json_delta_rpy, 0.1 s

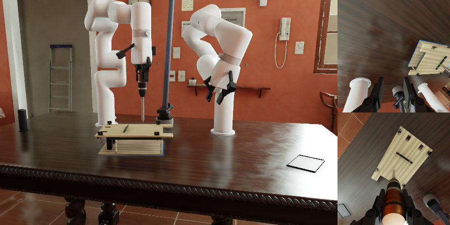R 414 7 314, 1 0 -100, -70 -72 -1, 34. L 370 302 231, -12 -35 -93, 44 -86 26, 40. Camera 1505 368 386, -96 -22 -19, -22 97 1

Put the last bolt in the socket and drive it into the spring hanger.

{"right": {"position": {"x": 5.7, "y": -15.2, "z": -1.3}, "grip": 0.27}, "left": {"position": {"x": 1.8, "y": 6.2, "z": 10.7}, "rotation": {"roll": 3.2, "pitch": -2.2, "yaw": -4.6}}}
